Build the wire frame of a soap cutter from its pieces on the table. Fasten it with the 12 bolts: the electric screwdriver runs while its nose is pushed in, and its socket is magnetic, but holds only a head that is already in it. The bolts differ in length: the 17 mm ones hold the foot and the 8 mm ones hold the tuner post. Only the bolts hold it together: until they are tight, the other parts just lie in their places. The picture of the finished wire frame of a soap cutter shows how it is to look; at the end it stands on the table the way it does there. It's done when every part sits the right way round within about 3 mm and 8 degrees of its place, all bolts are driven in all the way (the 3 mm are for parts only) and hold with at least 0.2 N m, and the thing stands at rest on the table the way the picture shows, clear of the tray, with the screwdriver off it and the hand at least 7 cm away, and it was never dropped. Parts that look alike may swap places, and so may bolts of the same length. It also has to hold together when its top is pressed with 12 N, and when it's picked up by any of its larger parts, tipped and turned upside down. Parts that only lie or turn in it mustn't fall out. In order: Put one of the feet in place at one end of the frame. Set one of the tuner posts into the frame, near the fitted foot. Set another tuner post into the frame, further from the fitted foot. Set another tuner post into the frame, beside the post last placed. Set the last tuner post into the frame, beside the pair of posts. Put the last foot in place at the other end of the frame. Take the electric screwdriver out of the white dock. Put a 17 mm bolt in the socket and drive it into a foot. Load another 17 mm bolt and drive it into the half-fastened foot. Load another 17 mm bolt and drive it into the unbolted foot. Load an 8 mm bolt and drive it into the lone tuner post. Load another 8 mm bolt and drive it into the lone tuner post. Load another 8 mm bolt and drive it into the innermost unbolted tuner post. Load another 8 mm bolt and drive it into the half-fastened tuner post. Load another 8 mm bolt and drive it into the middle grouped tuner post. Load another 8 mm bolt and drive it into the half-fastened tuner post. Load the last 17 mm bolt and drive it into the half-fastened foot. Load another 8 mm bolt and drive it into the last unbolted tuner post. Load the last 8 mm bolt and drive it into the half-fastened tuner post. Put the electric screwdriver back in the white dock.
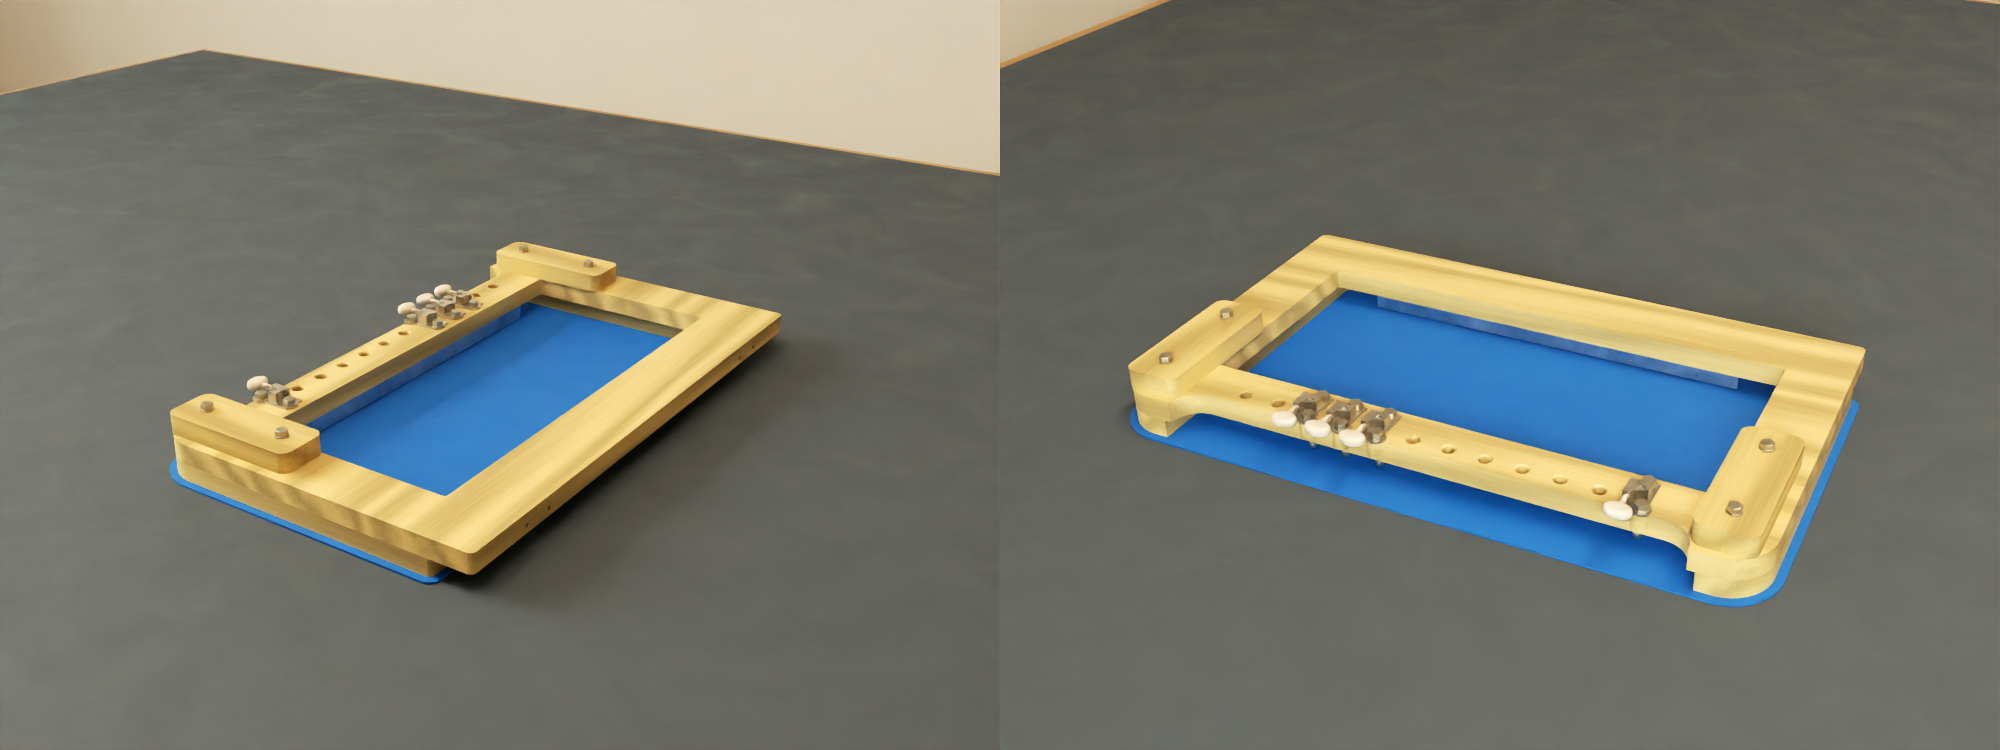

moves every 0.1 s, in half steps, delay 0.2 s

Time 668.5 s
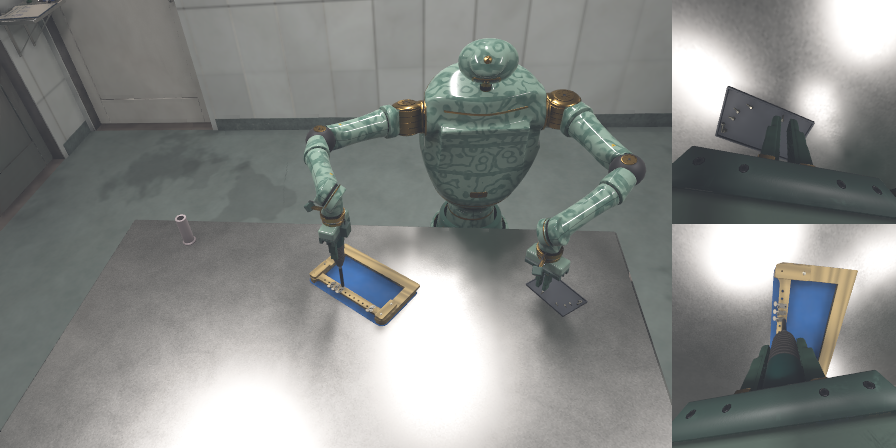C541 R470775528499600500539500592036e462723601 L617809514501600499435501576011e675739554

R499498504500500500500
hold
R500498500
hold
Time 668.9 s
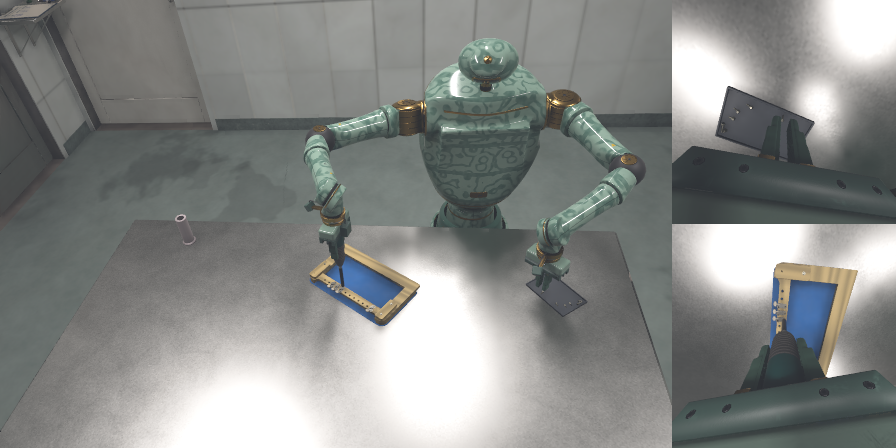C541 R470775529499600500539500592036e461723601 L617809514501600499435501576011e675739554

hold
hold
R502498500
hold
hold
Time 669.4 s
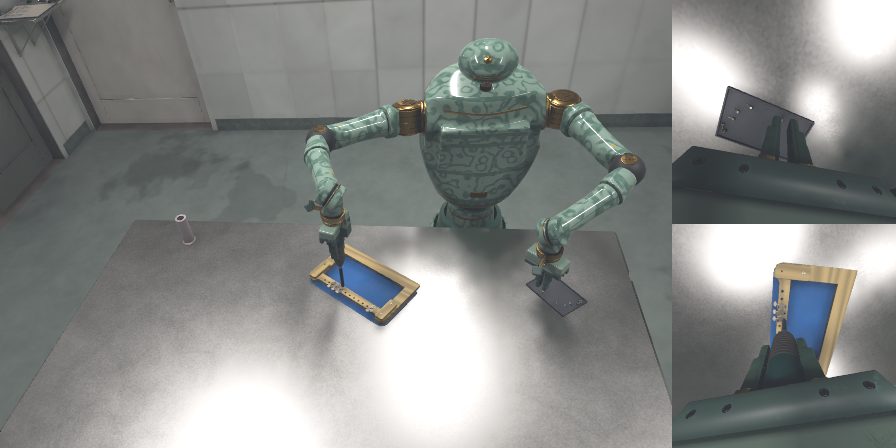C541 R470775529499600500539500592036e462723601 L617809514501600499435501576011e675739554

R500496500
hold
R500498502
hold
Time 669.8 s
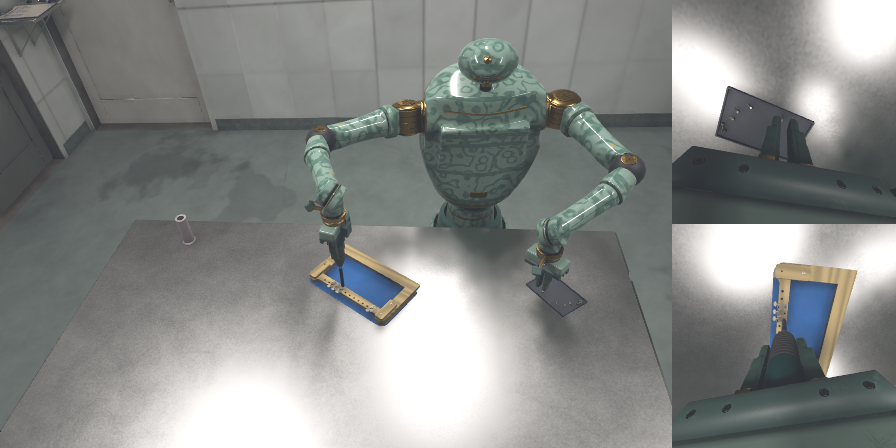C541 R470775528499600501539500592036e462723601 L617809514501600499435501576011e675739554

hold
hold
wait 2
Re499546494
hold
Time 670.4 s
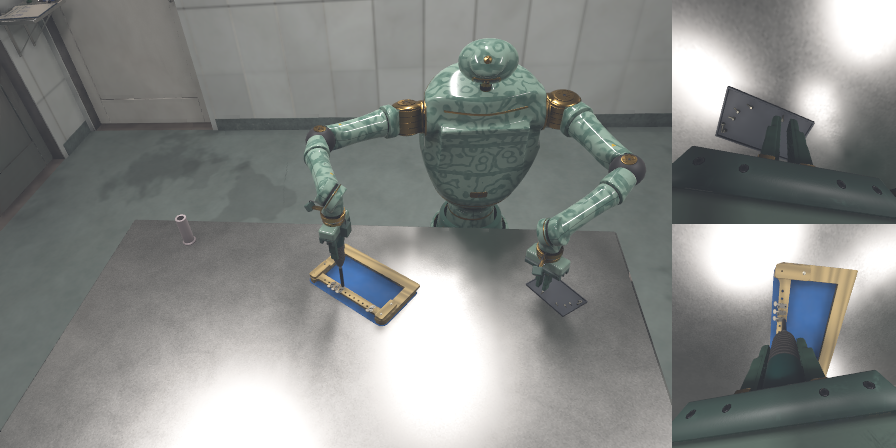C541 R470775529499600500539500592036e462723601 L617809514501600499435501576011e675739554

R500500502
R502494500
hold
R500498498
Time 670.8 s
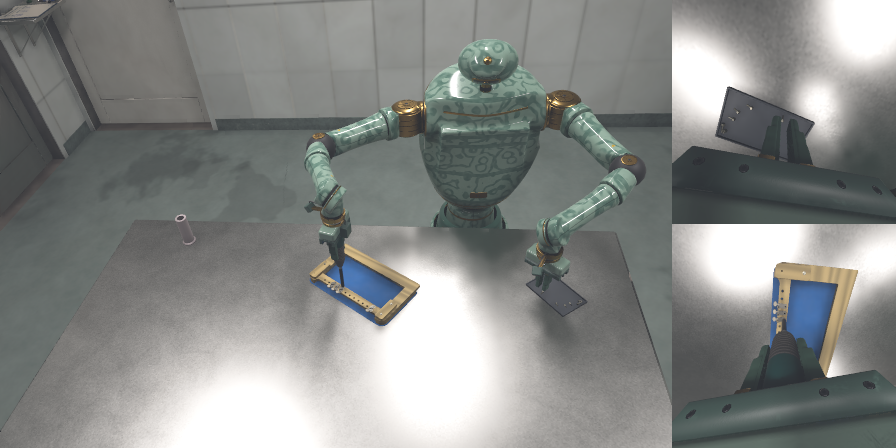C541 R470775528499600501539500592036e461729600 L617809514501600499435501576011e675739554

hold
R498498502
R497498504
R499498506
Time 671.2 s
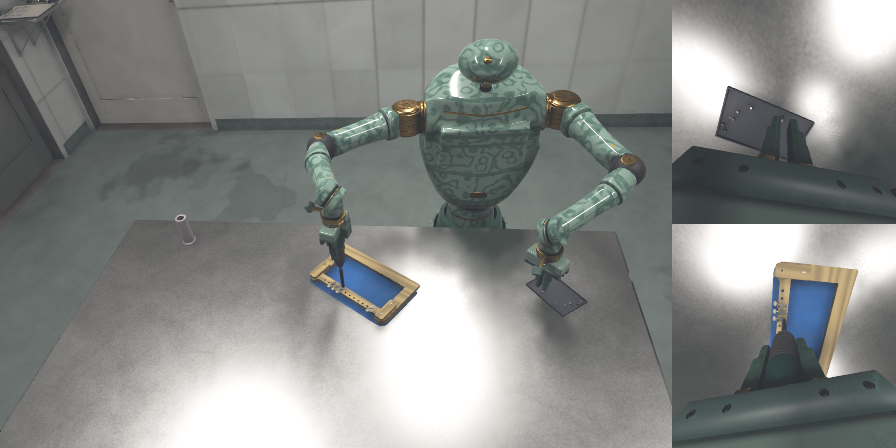C541 R470776528499600501539500592036e462729600 L617809514501600499435501576011e675739554

R501498504
R506498503
R506498499
R503498496
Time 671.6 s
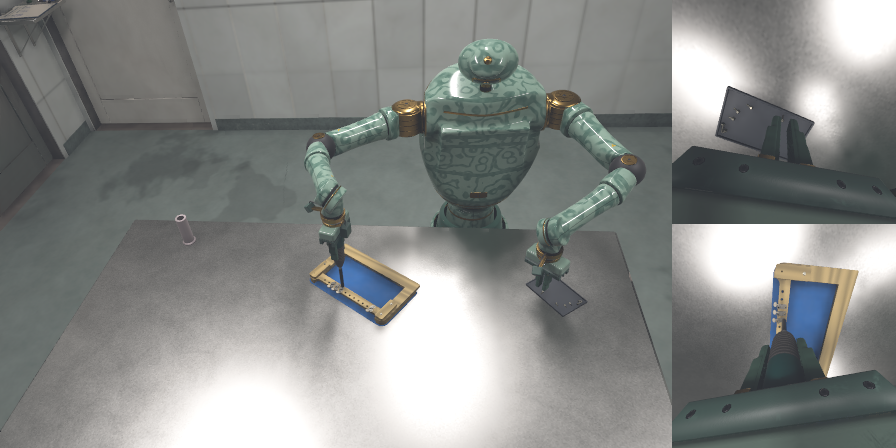C541 R470776529499600500539500592036e461730601 L617809514501600499435501576011e675739554

R498498498
R496498499
R496498501
R495498505
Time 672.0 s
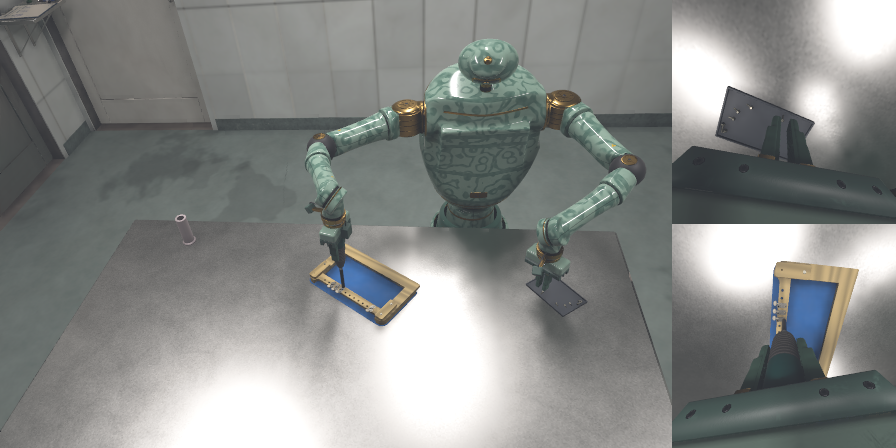C541 R470776528499600501539500592036e462730600 L617809514501600499435501576011e675739554

R499498506
R501498506
R505498505
R506498501
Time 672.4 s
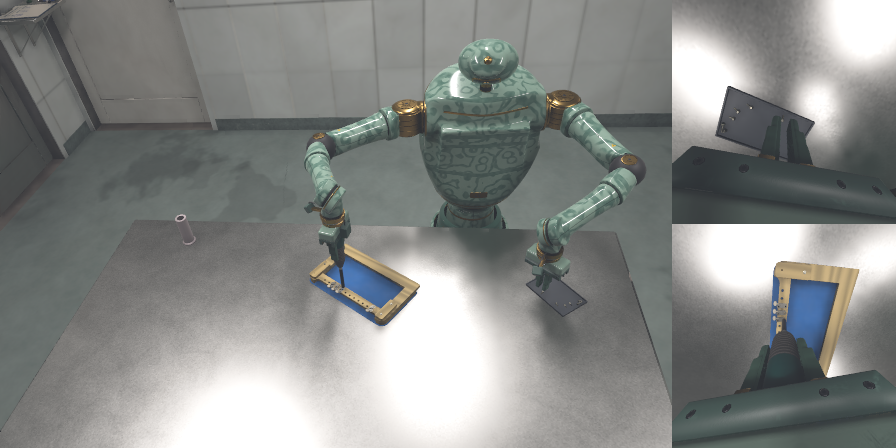C541 R470776529500600500539500592036e461730601 L617809514501600499435501576011e675739554

R503498496
R499498496
hold
R498498502
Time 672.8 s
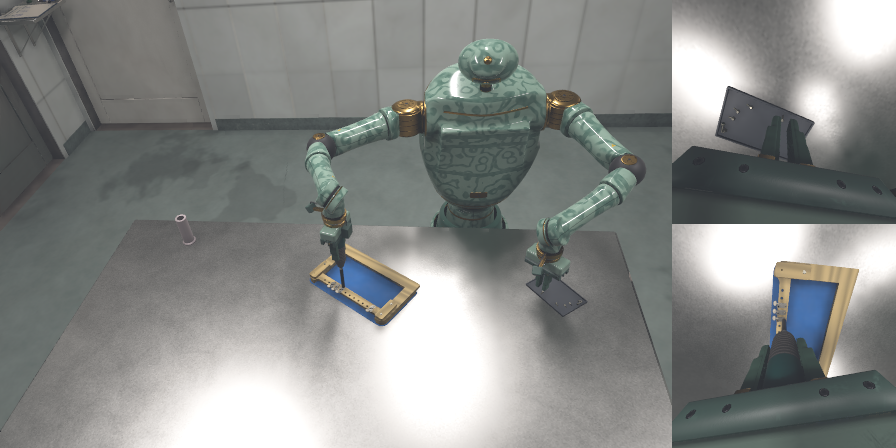C541 R470776528499600501539500592036e461730600 L617809514501600499435501576011e675739554

R499498504
hold
hold
hold
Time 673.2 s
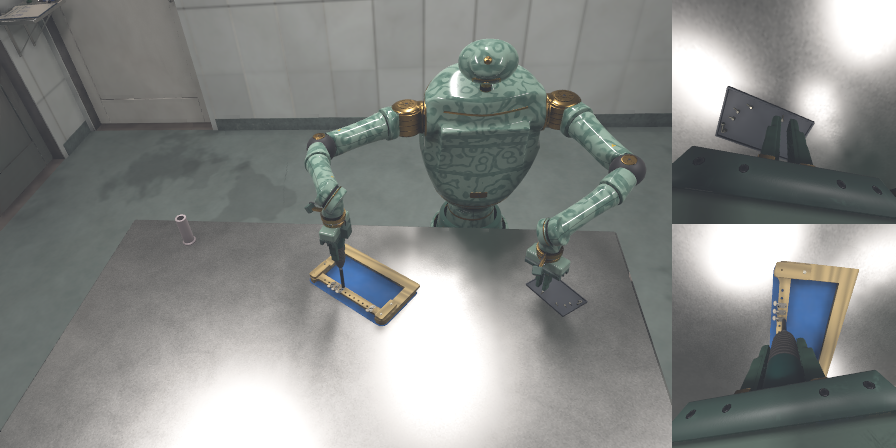C541 R470776528499600500539500592036e461730600 L617809514501600499435501576011e675739554

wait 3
Re500516498
hold
R500502502
R500506502
R500508502
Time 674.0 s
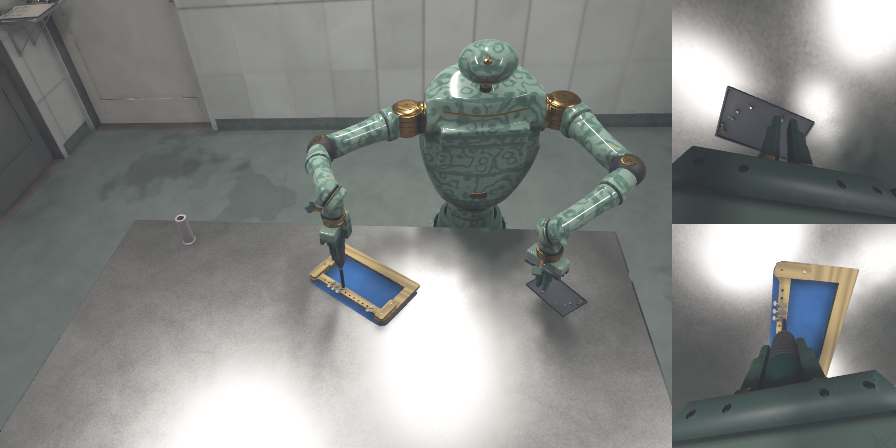C541 R470776528499600500539500592036e461732600 L617809514501600499435501576011e675739554

R500508502
R498508502
R498508502
R500508502
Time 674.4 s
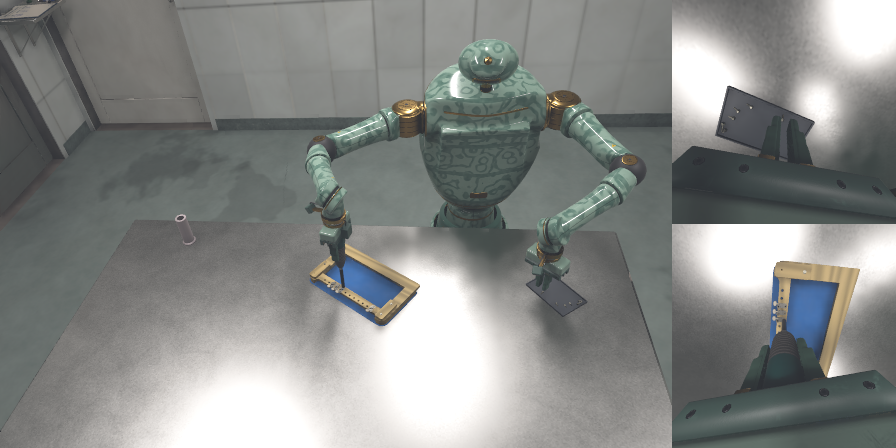C541 R470777528499600500539500592036e461732600 L617809514501600499435501576011e675739554

R500510500
hold
R498510502
hold
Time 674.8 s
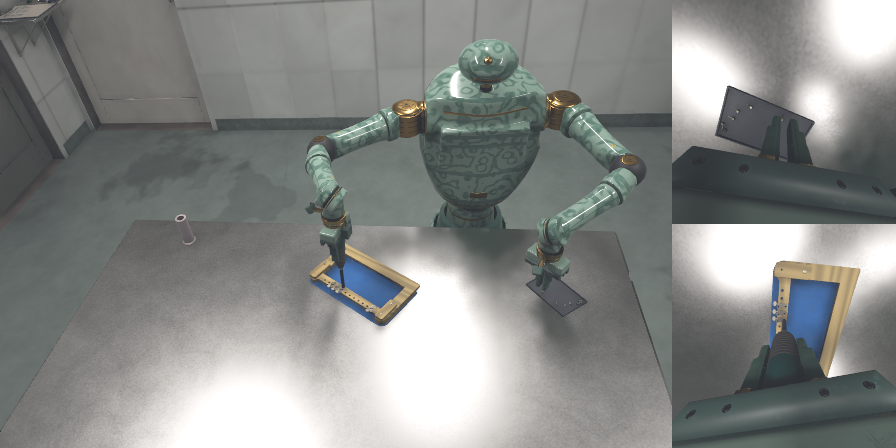C541 R470777528499600500539500592036e461732600 L617809514501600499435501576011e675739554

hold
R500510500
R500512500
hold
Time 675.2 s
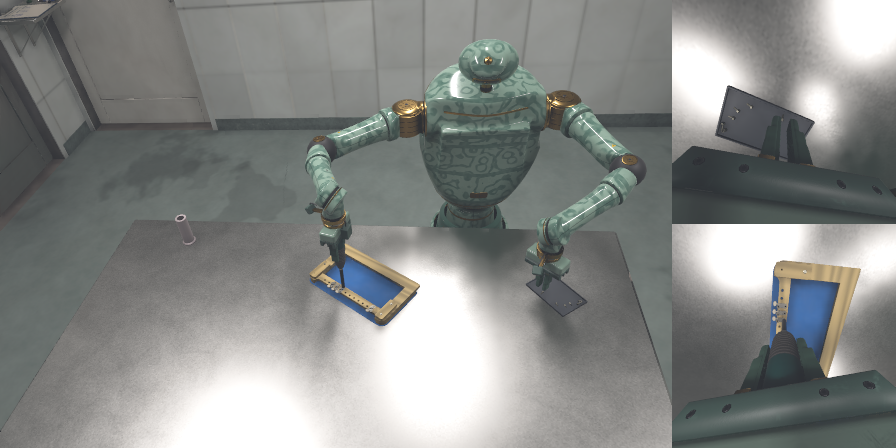C541 R470777529499600500539500592036e461732600 L617809514501600499435501576011e675739554

R498510502
hold
hold
R500512502
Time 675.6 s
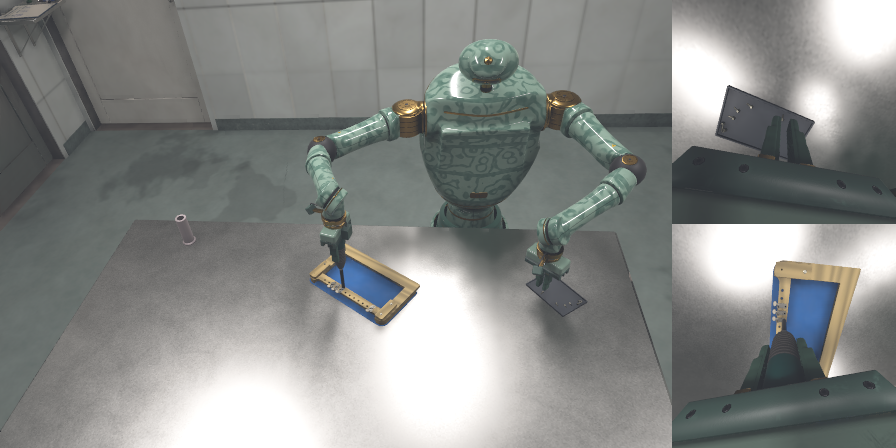C541 R470777528499600500539500592036e461733600 L617809514501600499435501576011e675739554

hold
hold
hold
hold
